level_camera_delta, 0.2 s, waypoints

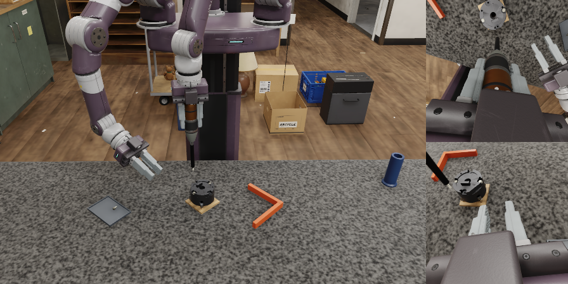R -179 640 863, 73 48 -49, -55 -1 -83, 26. L -63 484 890, 0 100 1, -99 1 -17, 37. Base. Camera 748, 0 53 85, 100 0 0

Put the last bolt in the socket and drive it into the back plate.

R466505472514519520500 L506510487499500500490 B500500500
